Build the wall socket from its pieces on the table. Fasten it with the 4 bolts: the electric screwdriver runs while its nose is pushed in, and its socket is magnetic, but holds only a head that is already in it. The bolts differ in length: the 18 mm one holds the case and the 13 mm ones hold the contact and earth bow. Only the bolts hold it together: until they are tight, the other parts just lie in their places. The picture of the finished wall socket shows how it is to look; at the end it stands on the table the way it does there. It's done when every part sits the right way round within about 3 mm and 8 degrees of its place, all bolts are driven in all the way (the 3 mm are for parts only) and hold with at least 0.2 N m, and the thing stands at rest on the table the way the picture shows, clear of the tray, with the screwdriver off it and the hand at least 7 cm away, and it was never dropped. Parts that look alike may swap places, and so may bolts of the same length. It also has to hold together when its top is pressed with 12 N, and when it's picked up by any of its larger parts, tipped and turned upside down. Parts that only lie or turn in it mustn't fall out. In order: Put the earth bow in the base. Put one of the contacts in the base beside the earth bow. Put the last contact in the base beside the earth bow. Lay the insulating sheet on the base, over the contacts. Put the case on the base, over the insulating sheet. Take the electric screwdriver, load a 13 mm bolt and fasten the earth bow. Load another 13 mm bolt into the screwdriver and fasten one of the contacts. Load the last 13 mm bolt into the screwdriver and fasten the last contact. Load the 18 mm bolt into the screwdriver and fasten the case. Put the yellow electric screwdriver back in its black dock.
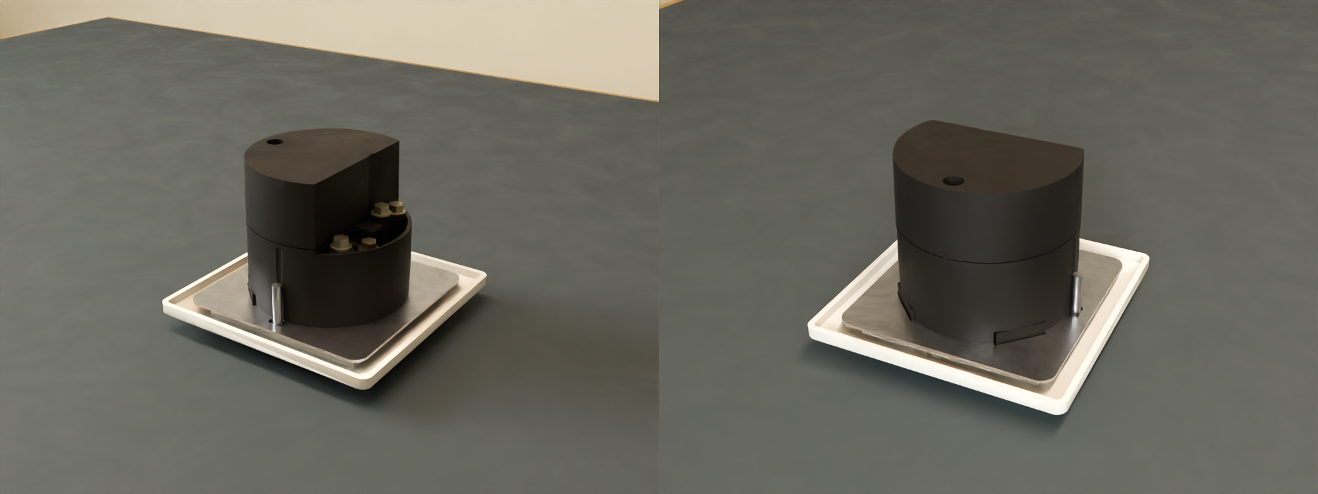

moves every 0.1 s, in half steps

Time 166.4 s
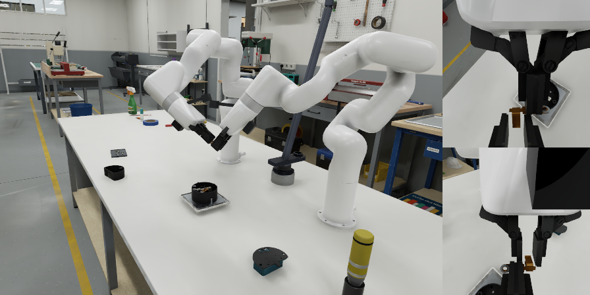C518 R494569491573559466467486407000e505497596 L501572484443582507533515593018e637500482

L504494499
L509488498
L516480496498502499500
L521474494496506499500
L524474490490514499500
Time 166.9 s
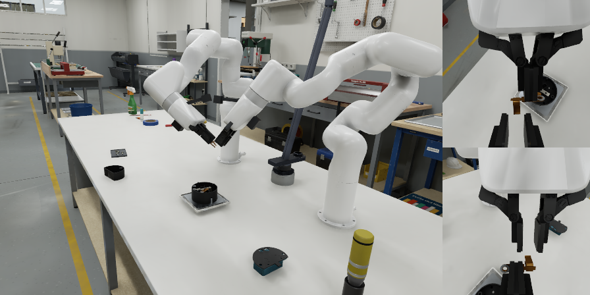C518 R494569491573559466467486407000e505497596 L505569483443582507535516592018e642503482

R500500500499500502500 L525482485484522497500
R499504502498496506500 L523496480476534497500
R499508502495490511500 L518508474471544498500
R496514505488482519500 L514520473468552497500
R495520509481474528500 L512522474466554496500e497498470
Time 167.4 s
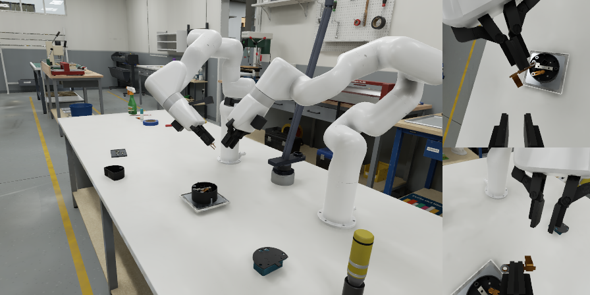C518 R494571492570564468476479405000e506497596 L510568477447584507564534569018e647506479

R492528512476464537500 L512524472464556495500
R492534512475458543500 L513526470464558495500
R488536513477456543500 L513526470468556497500
R486534512477452543500 L515524471468558497540
R488530513480450540500 L517524472468558497540
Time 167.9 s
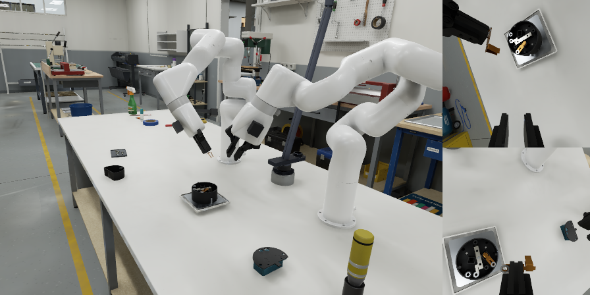C518 R491580495552582477530457415000e508497598 L514575469454589507589546508018e646506472

R487530515484450541500 L515524471468558497540e502504473
R487534517486446540500 L514526469470560495540
R489532516487444538500 L511522470470560495540
R489532516491444537500 L511522470470560495540
R490530514494442536500 L514524469472562496540
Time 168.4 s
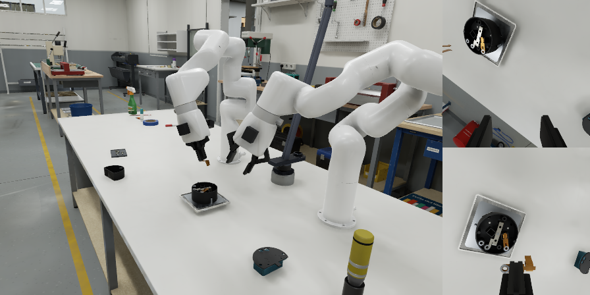C518 R487589499530595488580468449000e509496599 L517582461461592506577536448059e645507465

R490532514496440534500 L514524467474562496534
R490534514499442531500 L512522468474560496500e498506472
R490536514502440530500 L512524468474562496500
R492538514504444528500 L513524470475562494500
R490538512503454524500 L512524472476562495500
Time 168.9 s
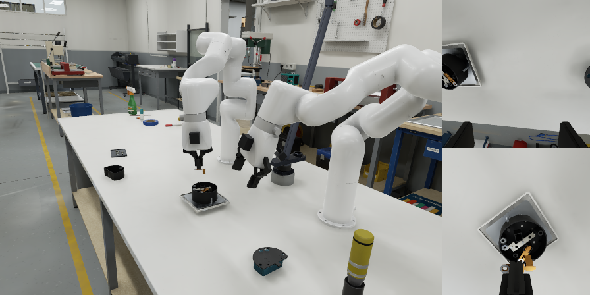C518 R485598503507600499600493498000e511496598 L521588452467594505535517408089e644508458

R493540510503466518500 L511524472478562496500
R496544507503478511500e507504483 L513524470478562496500e496508472
R499540504501490504500 L513522470478562496500
R498530501499496502500 L513522470478562496500
R499522502 L514524473481564494500
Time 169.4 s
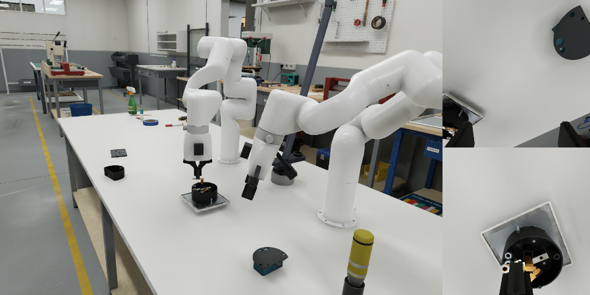C518 R484608504500600501599500513000e511497594 L524595445474596504477498403089e643510452

R502510501 L513522470481566494500e496512472
L511522470483564495500
L511526470483564495500
L513524470485564493500
L514524469485566493500e496516472
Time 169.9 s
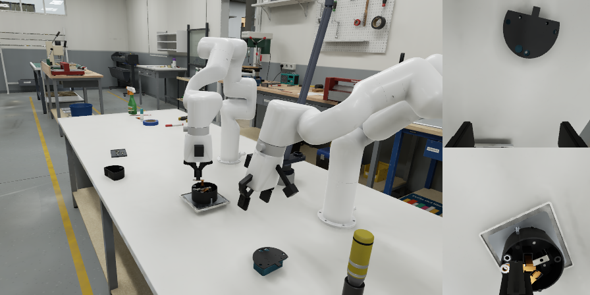C518 R484609505500600500599500513000e511498594 L528601437481598503426488434089e641512445

L512526468485566493500
L511526470487566494500
L512524472489564495500
L512522472489564495500e500520473
L513520470490566493500
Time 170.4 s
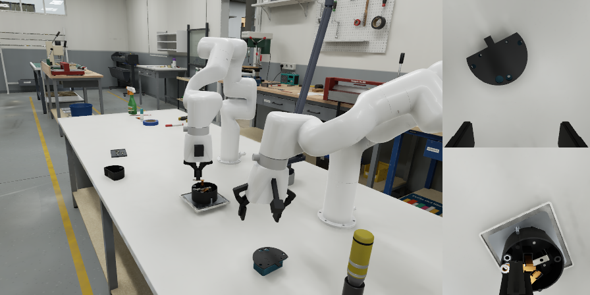C518 R484609504500600500599500513000e511498594 L531608429488599503401488491089e641517437

L515522469490566493500
L516526467492566493500
L515526469493566494500e499524475
L513524470493566494500
L513522470493566494500
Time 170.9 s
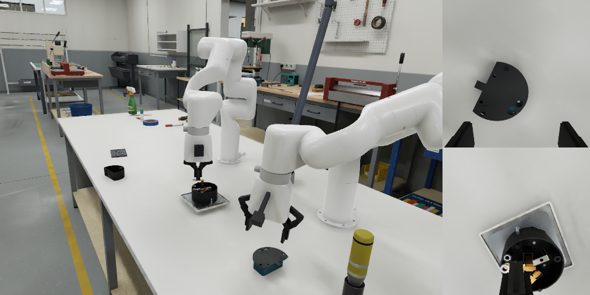C518 R484609504500600500599500513000e511498594 L535614420495600501414495551089e640523431

L510520474496562493500
L509518476496552493500
L508516481497544495500e496516484
L507510485497530497500
L504506493499518498500
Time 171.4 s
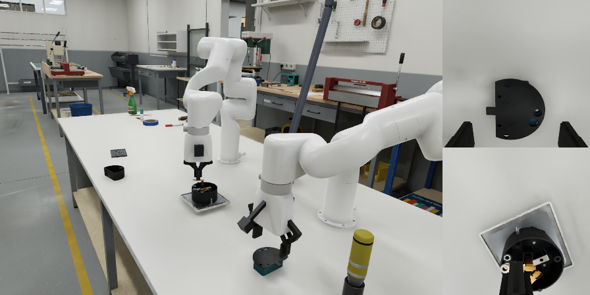C518 R484609504500600500599500513000e511498594 L537618415500600500441500581089e639527427

hold
L501500498
hold
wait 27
R501502498
R502504494
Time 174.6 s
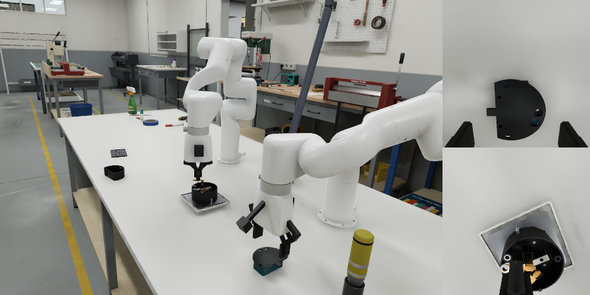C518 R484609504500600500599500513000e511498593 L537618415500600500442500582089e639527427

R501506496
R500508500501498498500
R499510502
R499512502
R502510501
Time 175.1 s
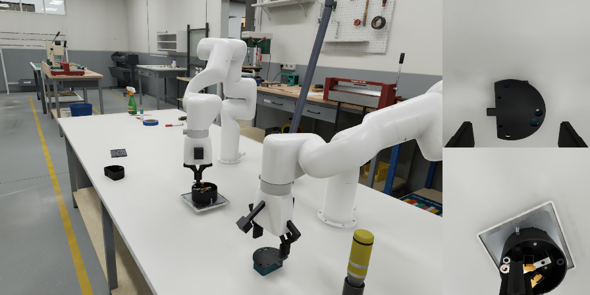C518 R484611504501600501599499513000e511498592 L537618415500600500442500582089e639527427

R502510501
R500508500
R499510502
R499510502
R502508501
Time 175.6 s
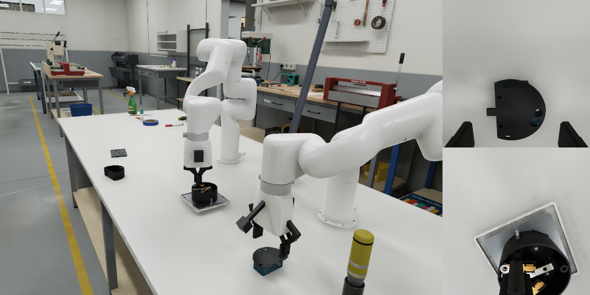C518 R484614504501600501599499513000e511499591 L537618415500600500442500582089e639527427

hold
hold
hold
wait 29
R500500500499500502500
R500500500497500503500
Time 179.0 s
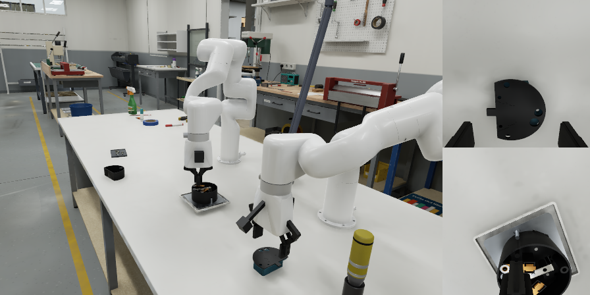C518 R484614504500600500599500513000e511499590 L537618415500600500442500582089e639527427

hold
R500500500498500501500
hold
hold
hold
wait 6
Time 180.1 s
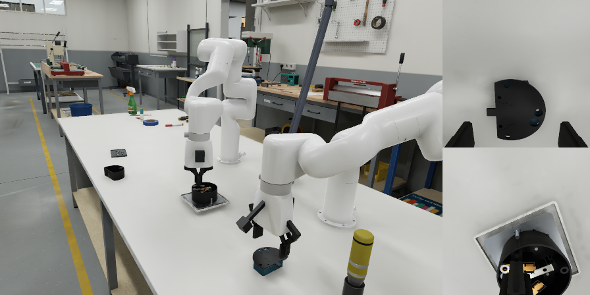C518 R484614504499600499599501513000e511498591 L537618415500600500442500582089e639527427

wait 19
R498500499502500499500
R498498499505500497500
R498500499505502497500
hold
hold
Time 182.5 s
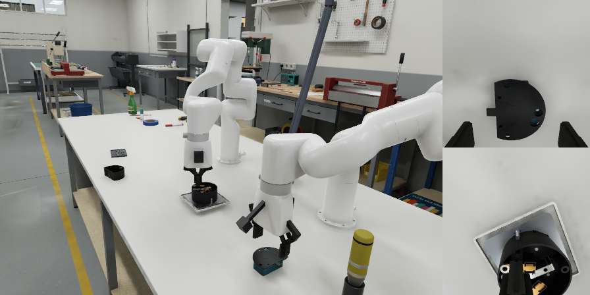C518 R484614504501600502599499513000e511499590 L537618415500600500442500582089e639527427

hold
hold
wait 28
R500500500501500498500
R500500500499500496500
R498500499
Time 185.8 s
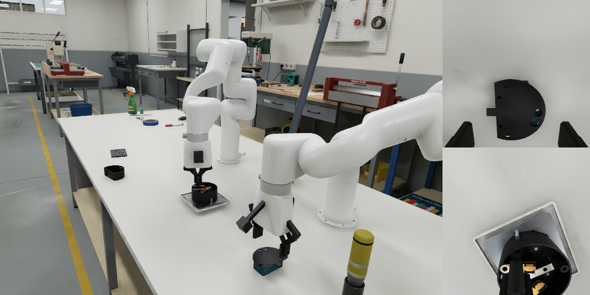C518 R484614504502600501599498513000e511499590 L537618415500600500442500582089e639527427

hold
hold
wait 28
R500498500501500502500
hold
R502500499501498502500
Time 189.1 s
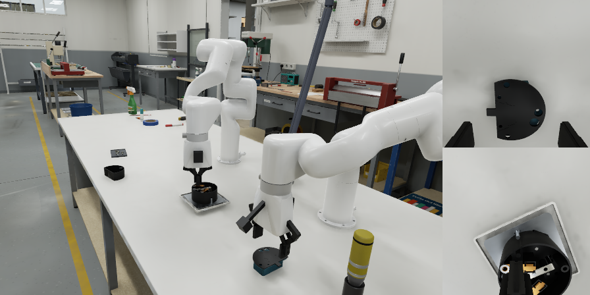C518 R484614504502600502599498513000e511499590 L537618415500600500442500582089e639527427

hold
hold
hold
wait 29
R500500500501500498500
hold
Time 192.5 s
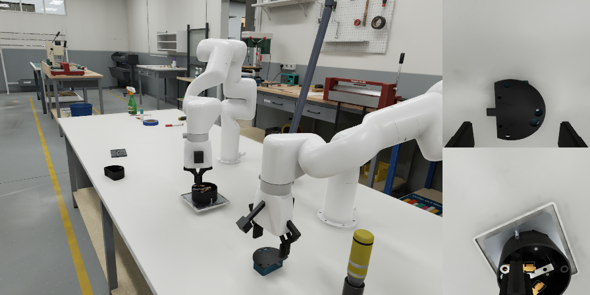C518 R484614504502600502599498513000e511499590 L537618415500600500442500582089e639527427

hold
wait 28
R500500500500500500514
hold
hold
R500500500500500500503
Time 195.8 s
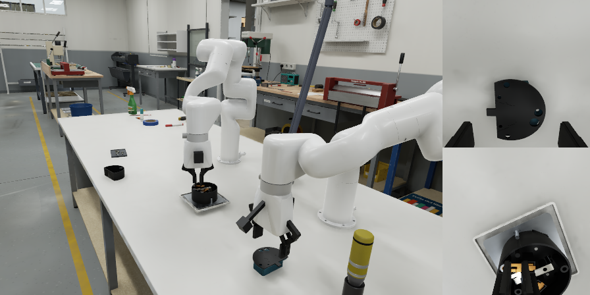C518 R484614504502600502599498513016e511499589 L537618415500600500442500582089e639527427

hold
hold
hold
hold
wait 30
R500500500500500500494
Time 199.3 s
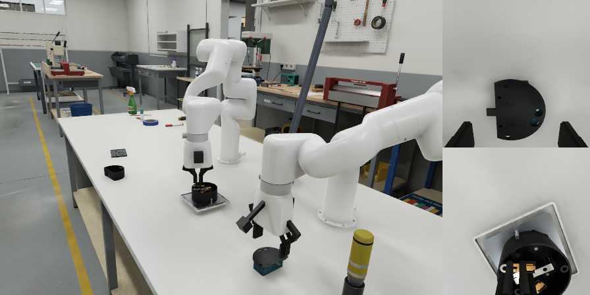C518 R484614504502600502599498513007e511499589 L537618415500600500442500582089e639527427

hold
hold
hold
hold
hold
hold
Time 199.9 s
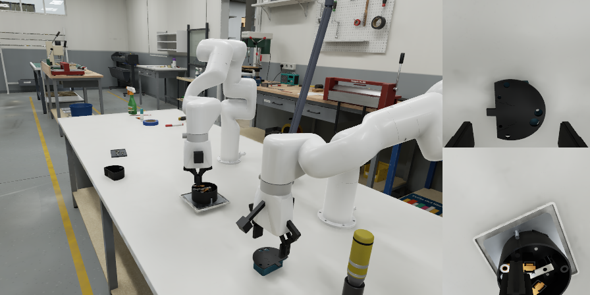C518 R484614504502600502599498513000e511499589 L537618415500600500442500582089e639527427

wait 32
R500500500500500500514
hold
hold
R500500500500500500497
hold
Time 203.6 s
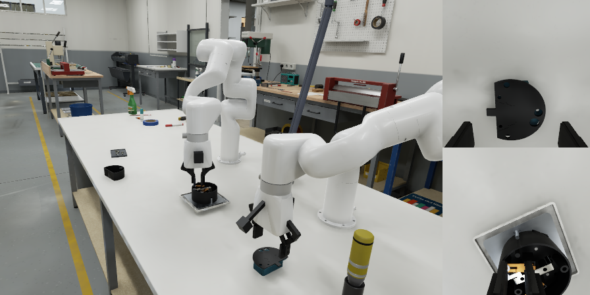C518 R484614504502600502599498513020e511499589 L537618415500600500442500582089e639527427

hold
hold
hold
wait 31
R500498500 L500502500
R500494500 L500508500
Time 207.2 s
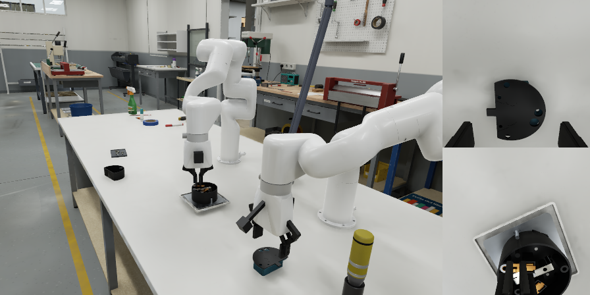C518 R484614504502600502599498513007e511499589 L537618415500600500442500582089e639527427

R500490500 L502516501
R502478501 L502524499
R501468502 L501532496
R498460499 L501530498
R498462501 L499526502
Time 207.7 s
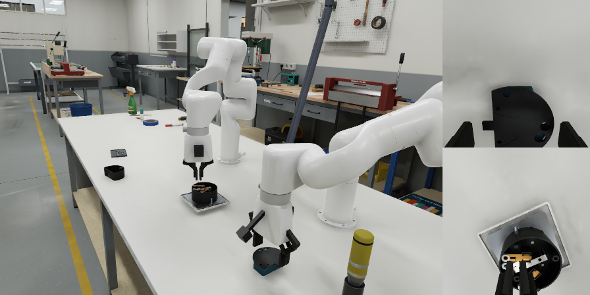C518 R484608504502600502599498513007e511498593 L538625415500600500442500582089e637528425

R498466499 L498516501
R500476500 L499510502
R500488500
L500502500
hold
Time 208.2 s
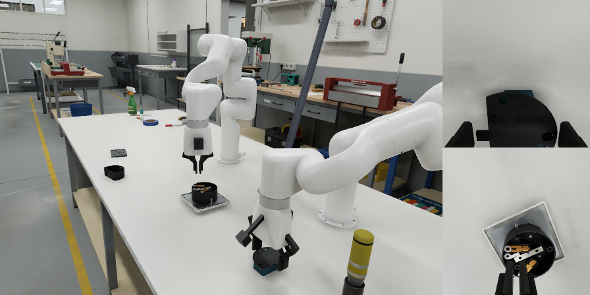C518 R484602504502600502599498513007e511497596 L537628415500600500442500582089e636529424

L500500500500502500460
L500500500500502500460
L500500500500500500460
hold
L500500500500500500460
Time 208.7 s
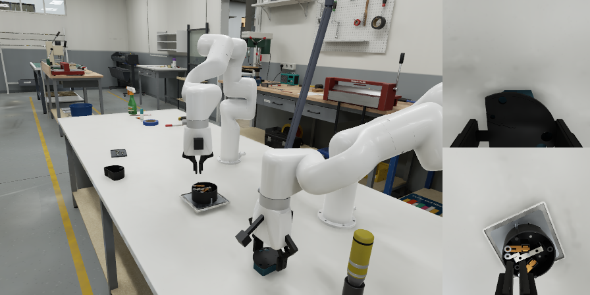C518 R484602504502600502599498513007e511497595 L537627415500600500443500582080e637529424

L500500500500500500490
L500498500500500500490
L500490500500500500490
L498476499
L499460498
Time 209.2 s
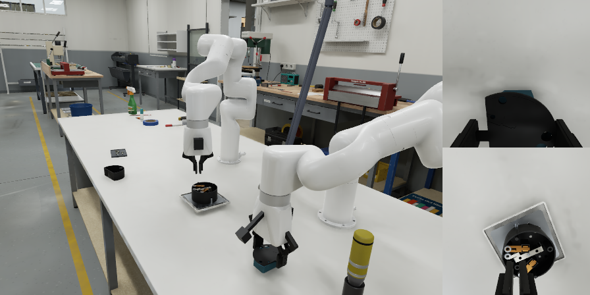C518 R484602504502600502599498513007e511497595 L537624415500600500443500582080e637528425

L501450498e514494515
L501458498
L499472502
L498486499
L498494499
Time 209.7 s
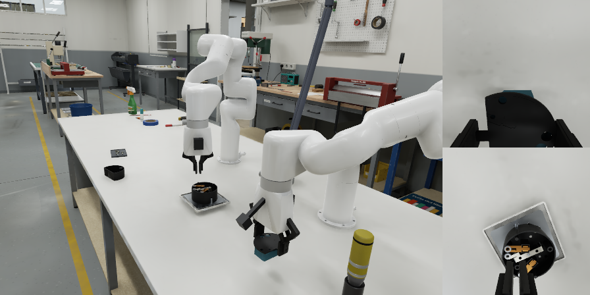C518 R484602504502600502599498513007e511497595 L537616415500600500443500582080e639527427

L500500500
hold
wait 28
L499496504502494501500
L495494509504486501500
L491492516508476502500
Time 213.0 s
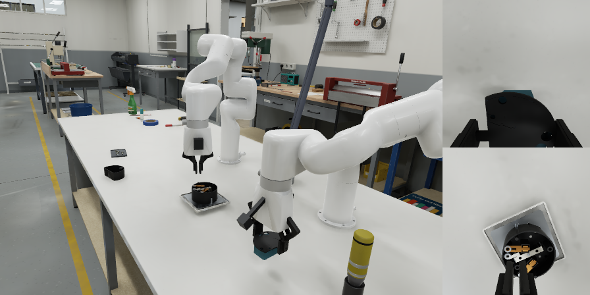C518 R484602504502600502599498513007e511497595 L536616416499600502437498578080e639527427

L489490522513466504500
L488486528519452506500
L488482534523442507500
L485480537525436506500e515506505
L481478536529434502500
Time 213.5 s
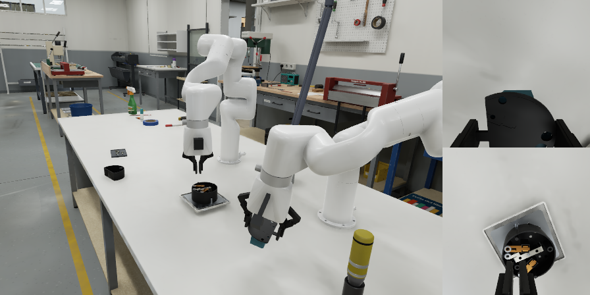C518 R484602504502600502599498513007e511497595 L533611424490598518408484536080e641527429

L481478536532436499500
L481476536532438497500
L481478536533440495500
L480476538533440493500
L482476539536440490500
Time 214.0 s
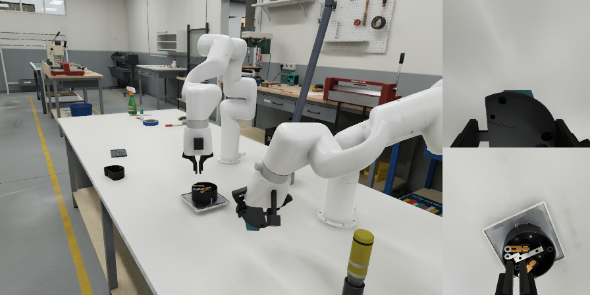C518 R484602504502600502599498513007e511497595 L527605435478590537404487475080e643526430

L480476540539440489500e508504502
L480476540540442485500
L480476538541446483500
L478476537543446482500
L480480538544450480500
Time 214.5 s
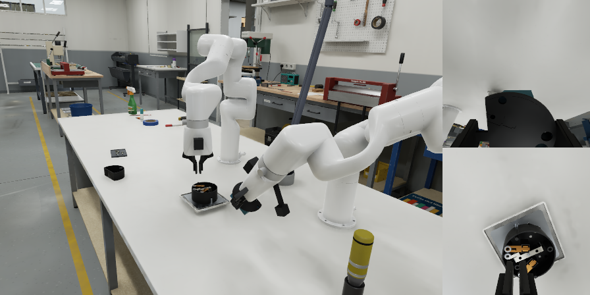C518 R484602504502600502599498513007e511497595 L522599445468577555430520431080e643525431

L480478538544450478500
L478478537545452476500
L478478537545454474500
L481478536548458471500
R501494498497504497500 L481476536548460471500
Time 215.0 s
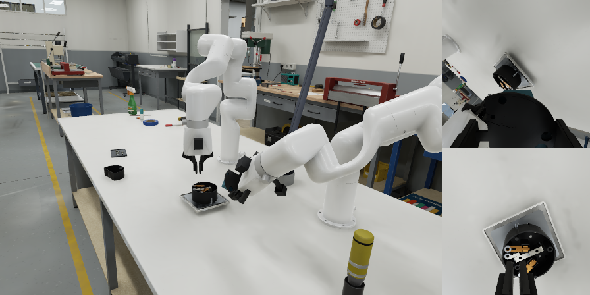C518 R484602504502600502599498513007e511497595 L516593455459560568473564428080e642524431

R503488497492508493500 L481476536549462469500e497510489
R504482495483514487500 L480476540552464467500
R507480496475518480500 L479478535552466465500
R508470494467524471500 L480478538553470464500
R511460493461530463540 L482476539553474464500
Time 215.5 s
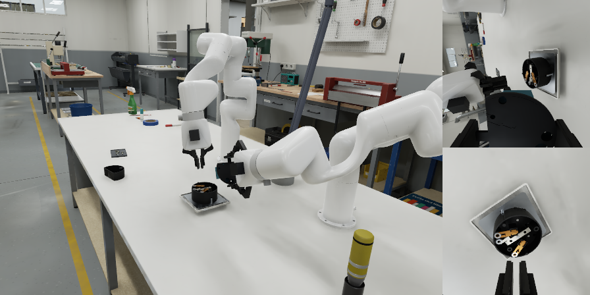C518 R486596503519596479598481499007e511495603 L511586465453540579519592465080e639525428

R509456492458532458540 L482476540555476464500
R511458491457532454540 L480476538555478462500
R511458493459532450540 L482474539556480458500
R510458495461530449540 L481474536554484458500
R514456496462526447540 L481476536554488460500
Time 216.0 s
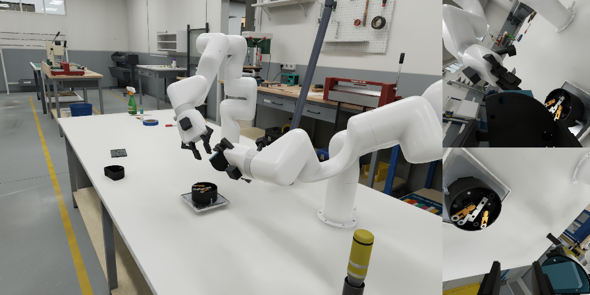C518 R489585501543567440578439487041e512493615 L506580476449517584555582517080e635527424

R512456495463522443540 L481476536556490458500
R511456493463518443540 L481478534556492458500e477526472
R511458491467516444532 L481480534553496462500
R511462493471512450500 L485482529546498466500
R506466495475508457500 L487482523538498472500
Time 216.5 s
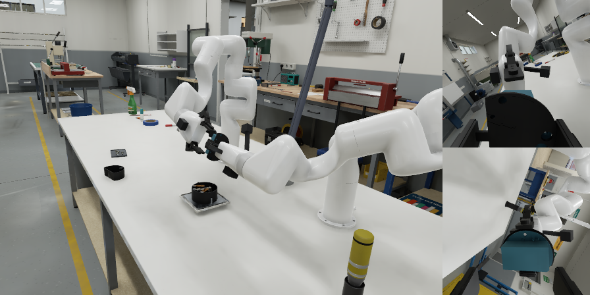C518 R492574499553522418539408501085e510494614 L501574484447496585577541550080e628533417

R503476497482506470500 L491486516527500479500
R502486499489502482500 L495490511518500489500
R502494501495500490500 L497494503508500494500
R500498500497500495500 L499498502502500499500
hold
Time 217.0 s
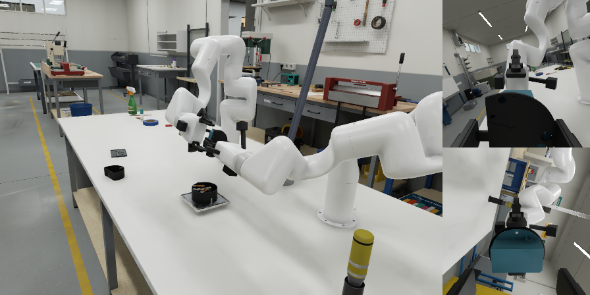C518 R492571499554509416528404507086e509494612 L500572486447490584580528554080e626534416

hold
L500500500
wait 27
R504500495
R508500488
R515500477499500502500
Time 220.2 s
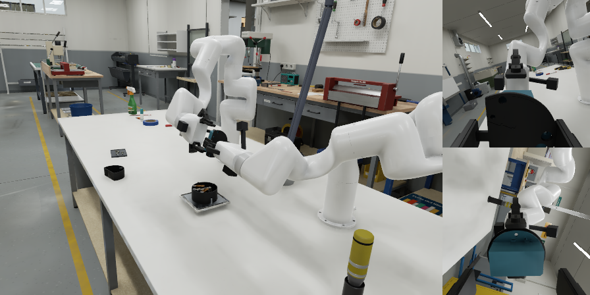C518 R493571497554509416528404507086e509494611 L500572486447490584580529553080e626535415

R519502472
R521502473
R517500478
R511500484
R505502491
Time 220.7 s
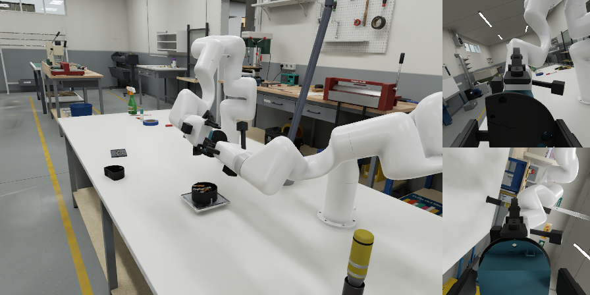C518 R497572491554509416529404508086e509494607 L500572486447490584580529553080e626535415

hold
R501498498
R500500500502502501460
R500500500500502500460
R502500501500500500460
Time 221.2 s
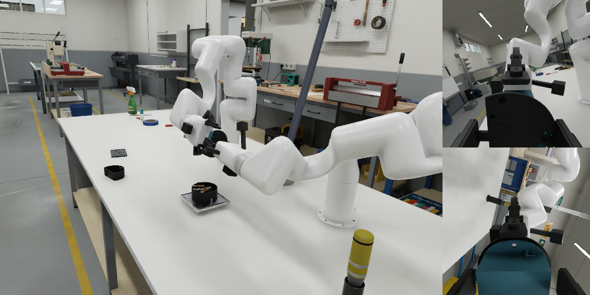C518 R498571491553510416529404507085e509494608 L500572486447490584580529553080e626535415

hold
R498498499500500500460
R498498499500500500460
R500498500500500500490
R500498500500500500490
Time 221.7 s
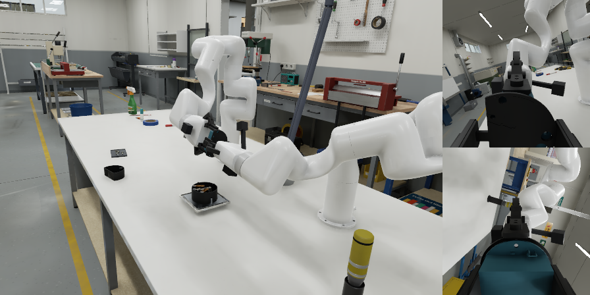C518 R497572491553510416529404507069e509494608 L500572486447490584579529554080e626535415

R500498500500500500490
hold
hold
hold
hold
hold
hold
hold
hold
hold
hold
hold
R500498500498500499500
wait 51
L500502500500500500514
hold
hold
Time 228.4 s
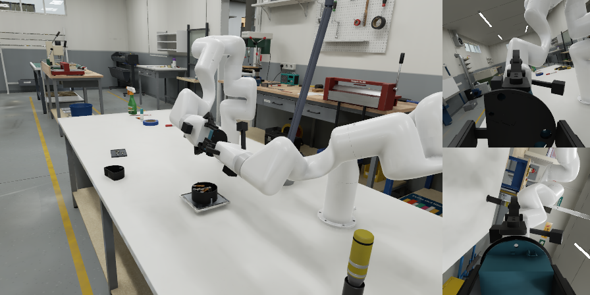C518 R497571491553510416529405507069e509494608 L500573486447490584580529553088e626535415

hold
hold
L503498497
L510500488
L517502478
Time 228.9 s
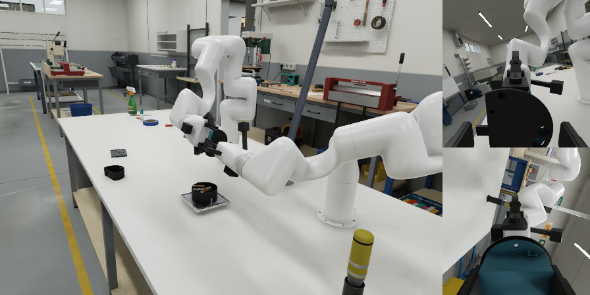C518 R497571491553510416529405507069e509494608 L501572484447490584579529554089e627534416

L523500465500498500500
L528498454500494500500
R500502500504500501500 L533496445500492500500
R499506502509500505500 L536490442500490500500
R499512504519500508500 L532486443500488500500e556492542
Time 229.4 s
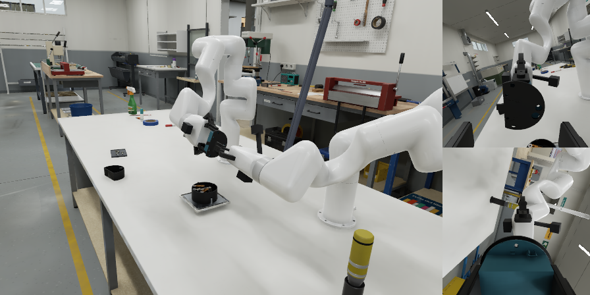C518 R497573491553515416531405503069e510494608 L509571471441491580575528559089e639531424

R498520508532502512500 L528486454500488500500
R497528511545504518500 L522488469502492501500
R493534515555504525500 L513492477500494500500
R493536515561506527500 L506494487500496500500
R491536516562508529500
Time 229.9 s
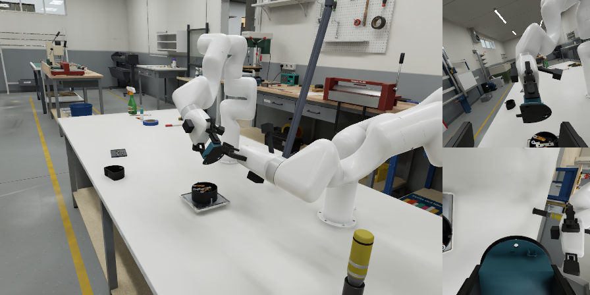C518 R496581495543559432546421460069e513493615 L513569464435491576571528564089e648529432

R491536516560508529500
R489536516560510530500
R491540516560510530500
R493540517560510530500
R492542519557510532500
